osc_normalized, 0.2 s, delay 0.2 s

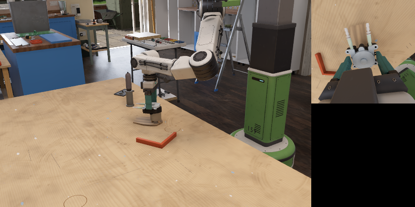R 622 -87 99, 1 1 -100, -70 -71 -1, 76. Base. Camera 1287 1175 645, -45 -82 -36, -87 49 -4

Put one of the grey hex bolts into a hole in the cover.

[0.013, -0.010, 0.158, 0.000, 0.000, 0.000, -0.62, 0.000, 0.000, 0.000]
